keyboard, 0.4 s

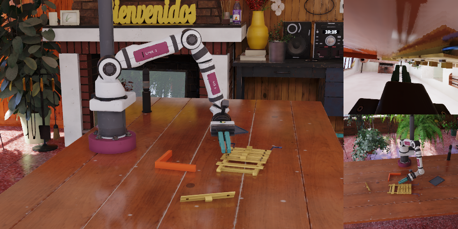R 171 473 1517, 0 33 -94, 100 0 0, 6. Camera 514, 0 23 97, 100 1 0

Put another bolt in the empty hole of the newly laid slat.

> f2 x1
